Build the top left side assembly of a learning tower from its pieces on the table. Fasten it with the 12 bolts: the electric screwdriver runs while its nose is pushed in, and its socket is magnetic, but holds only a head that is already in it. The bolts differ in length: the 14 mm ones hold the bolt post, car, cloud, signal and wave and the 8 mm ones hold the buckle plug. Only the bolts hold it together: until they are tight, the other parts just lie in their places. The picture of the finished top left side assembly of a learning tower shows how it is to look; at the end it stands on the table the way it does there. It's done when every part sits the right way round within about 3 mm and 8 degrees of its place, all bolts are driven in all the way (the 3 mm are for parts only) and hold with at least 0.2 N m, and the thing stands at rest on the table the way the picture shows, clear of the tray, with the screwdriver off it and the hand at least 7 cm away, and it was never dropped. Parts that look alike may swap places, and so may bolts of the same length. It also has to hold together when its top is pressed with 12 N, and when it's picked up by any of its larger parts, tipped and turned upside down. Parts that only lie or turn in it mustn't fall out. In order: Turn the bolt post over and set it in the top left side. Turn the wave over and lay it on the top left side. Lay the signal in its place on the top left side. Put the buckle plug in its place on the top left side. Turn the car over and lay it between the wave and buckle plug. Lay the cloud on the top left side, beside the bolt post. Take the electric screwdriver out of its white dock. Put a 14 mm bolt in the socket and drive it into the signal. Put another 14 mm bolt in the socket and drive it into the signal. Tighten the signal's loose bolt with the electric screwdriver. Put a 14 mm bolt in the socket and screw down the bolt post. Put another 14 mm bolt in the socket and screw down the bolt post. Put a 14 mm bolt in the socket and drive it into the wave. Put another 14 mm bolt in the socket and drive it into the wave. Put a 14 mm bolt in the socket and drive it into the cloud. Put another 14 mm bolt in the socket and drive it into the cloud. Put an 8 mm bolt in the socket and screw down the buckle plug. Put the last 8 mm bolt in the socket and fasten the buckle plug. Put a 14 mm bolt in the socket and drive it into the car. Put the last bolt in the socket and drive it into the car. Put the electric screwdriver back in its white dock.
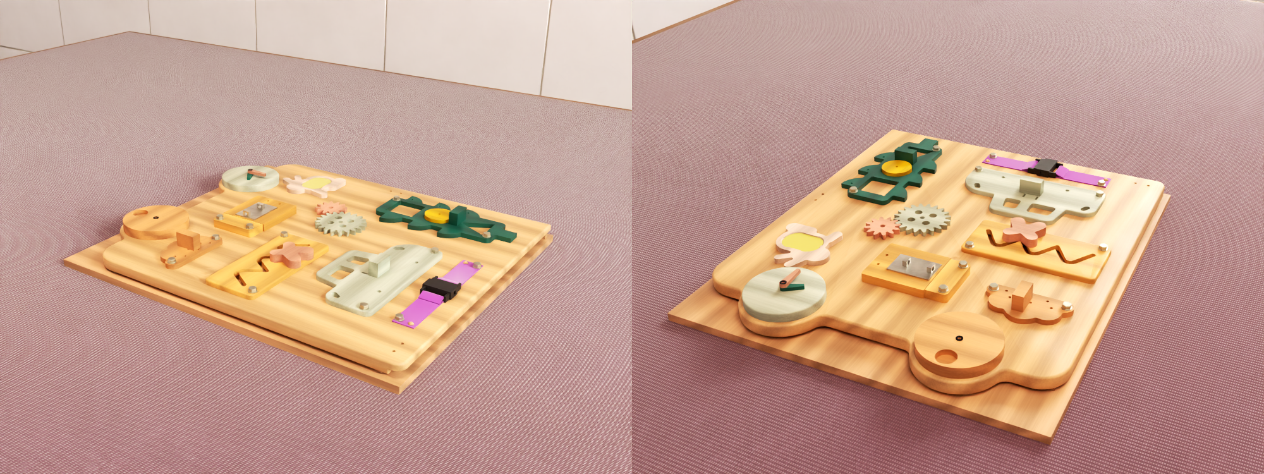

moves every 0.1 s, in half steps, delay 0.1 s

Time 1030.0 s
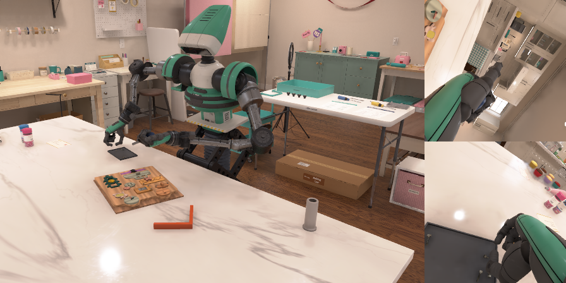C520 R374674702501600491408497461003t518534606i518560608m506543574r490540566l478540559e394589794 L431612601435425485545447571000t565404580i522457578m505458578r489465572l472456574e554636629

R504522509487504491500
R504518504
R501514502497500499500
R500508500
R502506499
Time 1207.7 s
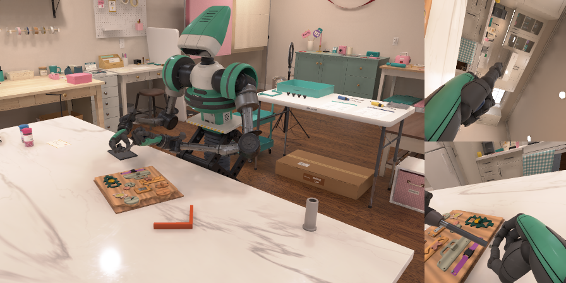C520 R400661650548564439426492433000t518539606i520552608m506545565r490542558l479541553e436655767 L420617622437423504546467582000t565405580i522463573m505464573r489470566l472461571e542643632

hold
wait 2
Ri500496498
hold
hold
Ri501497498
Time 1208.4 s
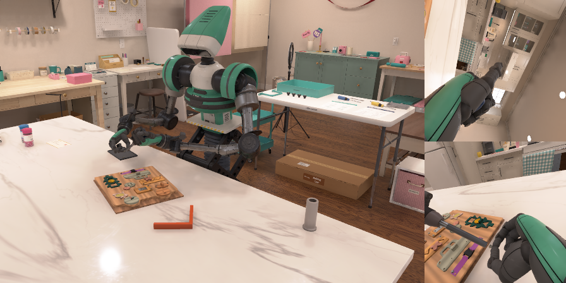C520 R400661650548564439426492433000t518539606i519552608m506545565r490542558l479541553e436655767 L420617622436423504546467582000t565405580i522463573m505464573r489470566l472461571e542643632

hold
hold
hold
hold
hold
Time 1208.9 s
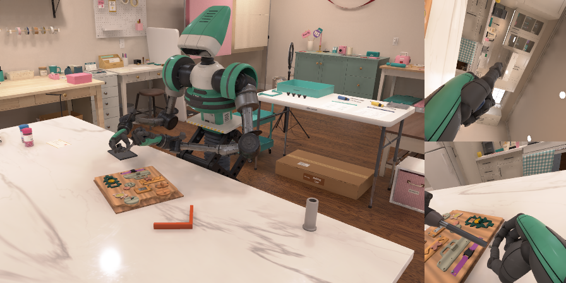C520 R400661650548564439426492433000t518539606i520552608m506545565r490542558l479541553e436655767 L420617622436423504546467582000t565405580i522463573m505464573r489470566l472461571e542643632

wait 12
R503498501
R505498497
R504498496
R503496496
hold
R504498498
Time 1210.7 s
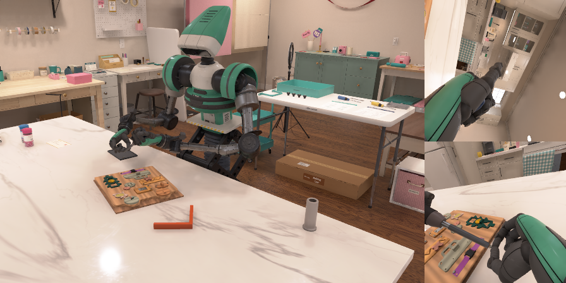C520 R401661649548564439426492433000t518539606i520552608m506545565r490542558l479541553e436655766 L420617622436423504546467582000t565405580i522463573m505464573r489470566l472461571e542643632

R504498498
R502496499
hold
hold
hold
